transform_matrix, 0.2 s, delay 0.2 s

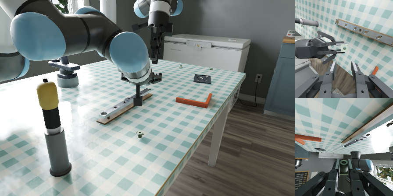R 482 -42 128, -38 77 -51, -89 -45 -3, 19. L 481 27 207, 19 -46 -86, -33 80 -50, 37. Camera 843 -585 342, -49 78 -39, 84 54 3
right matrix: 0.257 -0.890 -0.376 0.482 -0.442 -0.454 0.774 -0.042 -0.860 -0.033 -0.510 0.128; gripper: 0.019
left matrix: -0.924 -0.331 0.194 0.481 -0.383 0.799 -0.463 0.027 -0.001 -0.502 -0.865 0.207; gripper: 0.037

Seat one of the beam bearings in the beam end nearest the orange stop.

right matrix: 0.196 -0.923 -0.332 0.482 -0.454 -0.385 0.803 -0.028 -0.869 -0.007 -0.494 0.156; gripper: 0.009
left matrix: -0.924 -0.331 0.194 0.481 -0.383 0.799 -0.463 0.027 -0.002 -0.502 -0.865 0.207
